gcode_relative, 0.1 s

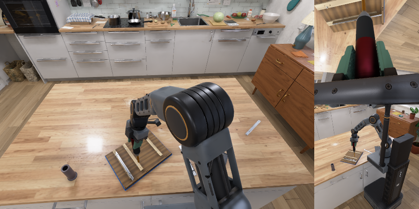R 422 235 233, -15 21 -97, -83 -56 0, 35. Base. Camera 23 161 829, 73 -5 -68, -7 -100 0

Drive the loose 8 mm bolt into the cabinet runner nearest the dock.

G91 G1 X0.0 Y0.0 Z0.0 A0.0 B0.0 C0.0 S0.0
